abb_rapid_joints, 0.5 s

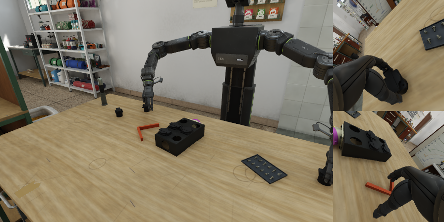R joints 65 69 -86 94 88 -35 -13, 531 -320 118, 0 1 -100, 82 57 0, 78, tips 12 -6 104, 20 85 105, 5 85 105, -8 34 55, -18 33 50. L joints 60 60 -89 50 107 -25 -19, 571 532 45, 0 0 -100, -100 -4 0, 67, tips 13 0 104, 20 -78 105, 6 -80 105, -9 -34 55, -17 -33 50. Torso joints 749. Base. Camera 1347 387 577, -73 -54 -42, -57 82 -5
T_ROB_R: MoveAbsJ [64.8,68.6,-85.5,94.0,87.9,-35.0,-13.3], vmax, fine, tool0;
T_ROB_R: g_MoveTo 78.4;
T_ROB_R: Set_thumb [12.4,-6.3,104.4];
T_ROB_R: Set_index [19.9,84.7,105.2];
T_ROB_R: Set_middle [5.4,84.7,105.4];
T_ROB_R: Set_ring [-8.4,33.8,55.2];
T_ROB_R: Set_little [-18.2,33.1,49.7];
T_ROB_L: MoveAbsJ [60.0,60.1,-88.9,50.2,107.4,-25.2,-18.8], vmax, fine, tool0;
T_ROB_L: g_MoveTo 66.6;
T_ROB_L: Set_thumb [13.1,0.1,104.4];
T_ROB_L: Set_index [19.7,-78.5,105.2];
T_ROB_L: Set_middle [5.6,-79.6,105.4];
T_ROB_L: Set_ring [-8.6,-33.9,55.3];
T_ROB_L: Set_little [-17.5,-33.3,50.2];
Set_torso [748.6];
Set_base [0.0,0.0,0.0];

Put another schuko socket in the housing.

T_ROB_R: g_MoveTo 78.1;
T_ROB_R: Set_thumb [12.4,-6.4,104.4];
T_ROB_R: Set_middle [5.4,84.9,105.4];
T_ROB_R: Set_ring [-8.4,33.8,54.7];
T_ROB_R: Set_little [-18.2,33.1,49.8];
T_ROB_L: g_MoveTo 45.0;
T_ROB_L: Set_thumb [12.9,-9.0,104.3];
T_ROB_L: Set_index [19.9,-72.3,105.1];
T_ROB_L: Set_middle [5.6,-73.8,104.4];
T_ROB_L: Set_little [-17.3,-33.3,50.3];
Set_base [0.0,-0.1,0.0];
